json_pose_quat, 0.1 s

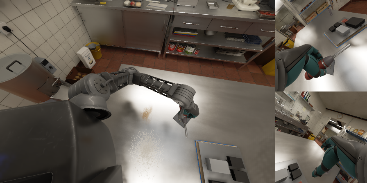R 569 -241 1104, 47 17 -87, 82 29 50, 87, tips 15 -4 125, 21 98 125, 3 97 125, -13 98 122. L 470 171 928, -8 5 -100, -94 32 9, 29, tips 16 -26 124, 24 -70 125, 6 -70 125, -10 -43 56. Base. Head 80 60. Camera 172 66 1475, 9 49 -87, 98 -17 0
{"right": {"position": [0.569, -0.241, 1.104], "rotation": [0.147, 0.556, 0.791, 0.211], "gripper": 0.087, "thumb": [0.015, -0.004, 0.125], "index": [0.021, 0.098, 0.125], "middle": [0.003, 0.097, 0.125], "ring": [-0.013, 0.098, 0.122]}, "left": {"position": [0.470, 0.171, 0.928], "rotation": [0.018, 0.580, -0.813, -0.041], "gripper": 0.029, "thumb": [0.016, -0.026, 0.124], "index": [0.024, -0.070, 0.125], "middle": [0.006, -0.070, 0.125], "ring": [-0.010, -0.043, 0.056]}, "base": [0.000, 0.000, 0.000], "head": [1.397, 1.046]}

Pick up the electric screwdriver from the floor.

{"right": {"position": [0.569, -0.242, 1.104], "rotation": [0.147, 0.555, 0.791, 0.212], "thumb": [0.015, -0.005, 0.124]}, "left": {"position": [0.471, 0.170, 0.929], "rotation": [0.017, 0.580, -0.813, -0.042], "gripper": 0.014, "thumb": [0.016, -0.042, 0.120], "index": [0.023, -0.062, 0.123], "middle": [0.006, -0.061, 0.122]}, "base": [0.002, 0.006, 0.022]}
